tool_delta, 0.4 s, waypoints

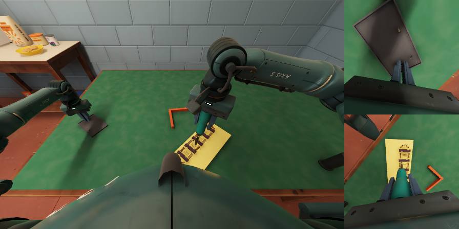R 103 302 235, -1 100 1, -86 -1 50, 35. L -483 500 418, 0 100 0, -97 -1 -24, 6. Base. Head 0 48. Camera 516, 0 74 67, 100 0 0

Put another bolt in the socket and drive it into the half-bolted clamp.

R500500499501499500466 L502495489500500469499 B500500500 E499500
